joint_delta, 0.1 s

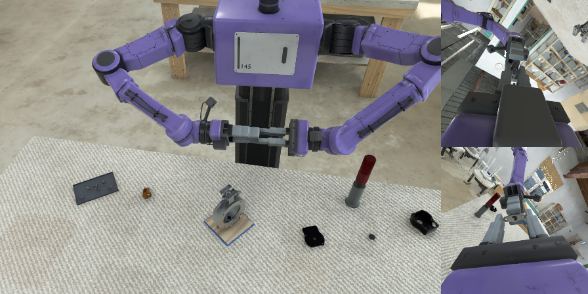R joints 73 62 88 119 11 -38 20, 420 -14 322, 0 100 0, 50 0 87, 46. L joints 113 50 43 119 57 -47 79, 421 9 322, 1 -100 0, 86 1 -50, 17. Torso joints 785. Camera 1136 -5 1008, -69 -10 -72, -12 99 -3

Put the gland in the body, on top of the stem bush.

R500500500500500500500490 L500500500500500500500517
